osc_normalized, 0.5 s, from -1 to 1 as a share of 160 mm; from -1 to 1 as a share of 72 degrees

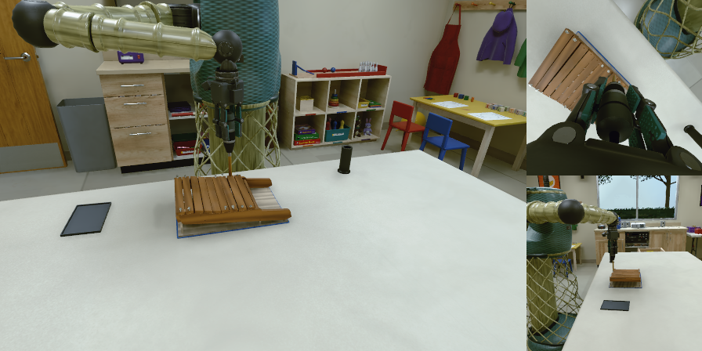R 553 -23 211, 0 0 -100, -63 78 0, 35. Base. Camera 1463 4 517, -89 8 -45, 8 100 2

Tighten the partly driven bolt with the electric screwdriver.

[0.000, 0.006, 0.000, -0.005, -0.002, -0.771, 0.55, 0.000, 0.000, 0.000]
